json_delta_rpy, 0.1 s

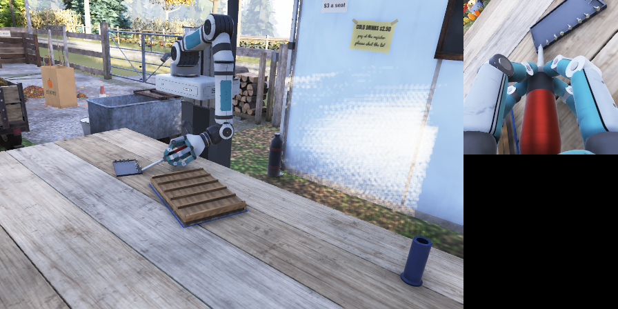R 408 293 813, 84 -39 -37, -34 16 -93, 21, tips 0 -19 146, 18 -6 146, 11 15 145, -11 14 145, -18 -6 146. Base. Camera 1209 1268 1293, -73 -59 -34, -65 76 5

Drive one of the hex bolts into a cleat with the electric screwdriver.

{"arm": {"position": {"x": -0.2, "y": 0.3, "z": 1.0}, "rotation": {"roll": -0.2, "pitch": -0.1, "yaw": 0.0}, "grip": 0.04}}
